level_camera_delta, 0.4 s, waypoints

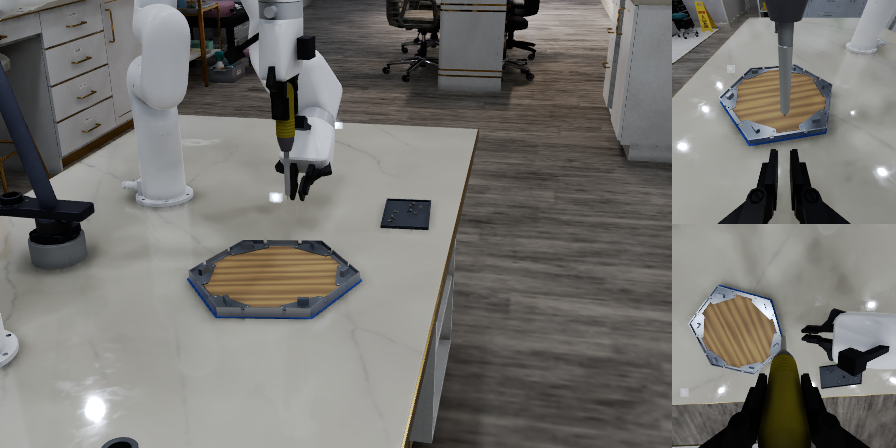R -97 344 1354, 0 100 -1, 31 1 95, 34. L -81 525 1420, -20 52 -83, -97 0 23, 12. Camera 620, -1 39 92, 100 2 0

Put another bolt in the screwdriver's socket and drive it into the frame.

R440527469501466500466 L546500550526474536494
